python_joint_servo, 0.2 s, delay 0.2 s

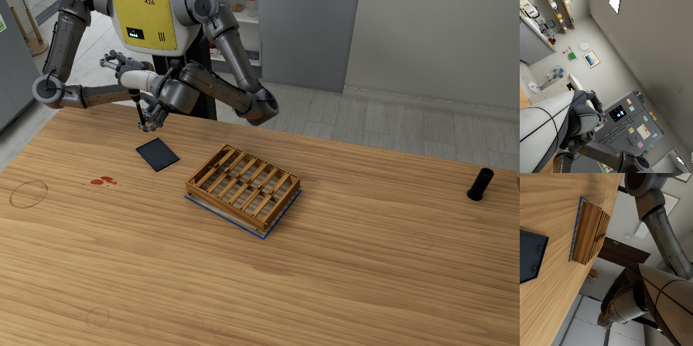R joints 55 15 -91 119 -30 -85 12, 499 141 927, 96 -10 -27, 14 99 10, 0, tips 19 46 123, 20 56 124, 7 47 76, -11 44 68. L joints 31 41 -2 121 139 -61 46, 444 101 1170, -76 -63 17, -65 75 -13, 0, tips 25 -82 120, 25 -85 101, 5 -35 63, -13 -33 58. Torso joints 662. Base. Camera 1395 764 1816, -66 -18 -73, -25 97 -1
right.servo_j([0.960, 0.269, -1.588, 2.081, -0.525, -1.483, 0.215])
right.gripper.move(0.000)
right.move_thumb(0.019, 0.046, 0.123)
right.move_index(0.020, 0.056, 0.124)
right.move_middle(0.007, 0.047, 0.076)
right.move_ring(-0.011, 0.044, 0.068)
left.servo_j([0.533, 0.710, -0.043, 2.111, 2.434, -1.059, 0.811])
left.gripper.move(0.000)
left.move_thumb(0.025, -0.082, 0.120)
left.move_index(0.025, -0.085, 0.101)
left.move_middle(0.005, -0.035, 0.063)
left.move_ring(-0.013, -0.033, 0.058)
torso.move(0.662)
base.move(0.000, 0.000, 0.000)

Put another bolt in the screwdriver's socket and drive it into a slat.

right.servo_j([0.954, 0.268, -1.555, 2.101, -0.418, -1.482, 0.221])
right.move_thumb(0.019, 0.048, 0.122)
right.move_index(0.020, 0.053, 0.123)
left.servo_j([0.510, 0.743, 0.003, 2.130, 2.446, -1.049, 0.822])
left.move_thumb(0.028, -0.095, 0.110)
left.move_index(0.025, -0.078, 0.100)
left.move_middle(0.005, -0.039, 0.060)
left.move_ring(-0.012, -0.035, 0.055)
